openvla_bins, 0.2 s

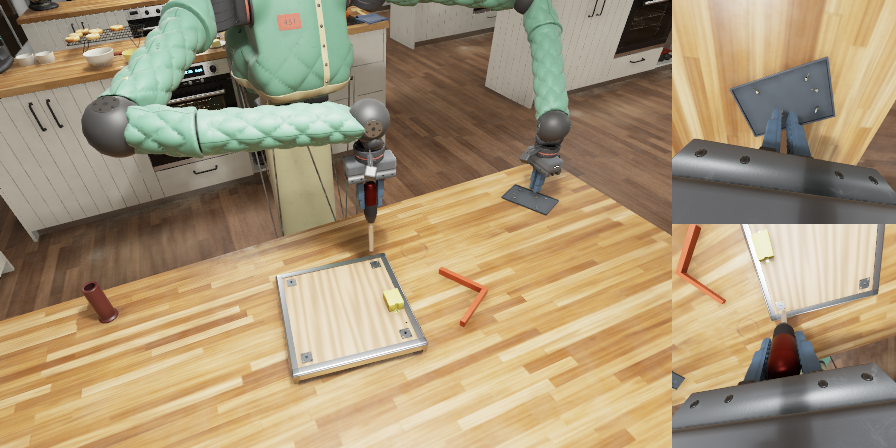R 82 -54 980, 7 77 63, -98 18 -11, 32. L 632 -118 1295, 7 77 64, -26 -60 76, 9. Base. Camera 821, -7 -77 -63

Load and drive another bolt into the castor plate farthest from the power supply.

128 128 128 128 128 128 1 128 128 128 128 128 128 22 128 128 128
